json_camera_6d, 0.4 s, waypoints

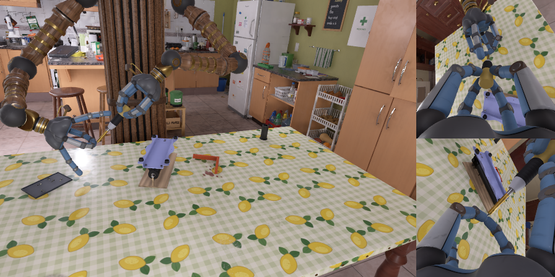R -447 23 1025, 80 37 48, 38 31 -87, 0, tips 0 -8 163, 135 0 166, 0 8 162, -135 0 166. L -332 -106 1027, -64 76 -9, -62 -45 64, 24, tips 0 26 177, 22 -2 178, 0 -17 177, -20 -2 177. Base. Camera 1394, 6 -91 -42
{"right": {"position": [-0.447, 0.023, 1.025], "rotation": [0.468, -0.877, -0.108, 0.379, 0.309, -0.872], "gripper": 0.000, "thumb": [0.000, -0.008, 0.163], "index": [0.135, 0.000, 0.166], "middle": [0.000, 0.008, 0.162], "ring": [-0.135, 0.000, 0.166]}, "left": {"position": [-0.332, -0.106, 1.027], "rotation": [-0.445, -0.465, -0.766, -0.624, -0.453, 0.637], "gripper": 0.024, "thumb": [0.000, 0.026, 0.177], "index": [0.022, -0.002, 0.178], "middle": [0.000, -0.017, 0.177], "ring": [-0.020, -0.002, 0.177]}, "base": [0.000, 0.000, 0.000]}

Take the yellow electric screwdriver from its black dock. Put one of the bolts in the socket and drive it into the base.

{"right": {"position": [-0.447, 0.024, 1.025], "rotation": [0.470, -0.876, -0.107, 0.379, 0.310, -0.872], "gripper": 0.000, "thumb": [0.000, -0.007, 0.161], "index": [0.135, 0.000, 0.165], "middle": [0.000, 0.006, 0.161], "ring": [-0.135, 0.000, 0.166]}, "left": {"position": [-0.324, -0.112, 1.028], "rotation": [-0.443, -0.469, -0.764, -0.619, -0.457, 0.639], "gripper": 0.009, "thumb": [-0.001, -0.006, 0.155], "index": [-0.018, 0.002, 0.149], "middle": [-0.002, 0.021, 0.148], "ring": [0.017, -0.002, 0.151]}, "base": [0.000, 0.000, 0.000]}
